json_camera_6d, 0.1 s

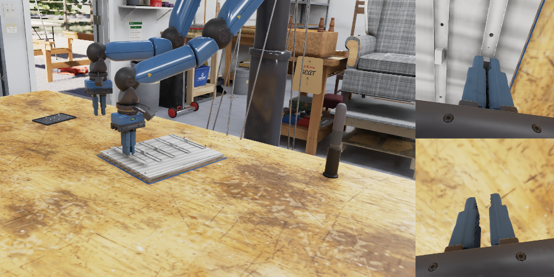R -415 -103 1513, -5 95 31, -89 10 -44, 17. L -250 36 1244, -5 95 32, -70 19 -68, 7. Base. Camera 1244, 5 -95 -32
{"right": {"position": [-0.415, -0.103, 1.513], "rotation": [0.447, 0.297, -0.844, -0.893, 0.101, -0.438], "gripper": 0.017}, "left": {"position": [-0.250, 0.036, 1.244], "rotation": [0.709, 0.258, -0.657, -0.704, 0.194, -0.683], "gripper": 0.007}, "base": [0.000, 0.000, 0.000]}

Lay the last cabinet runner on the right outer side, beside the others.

{"right": {"position": [-0.415, -0.103, 1.513], "rotation": [0.447, 0.297, -0.843, -0.893, 0.101, -0.438], "gripper": 0.017}, "left": {"position": [-0.249, 0.041, 1.247], "rotation": [0.709, 0.259, -0.656, -0.704, 0.195, -0.683], "gripper": 0.000}, "base": [0.000, 0.000, 0.000]}
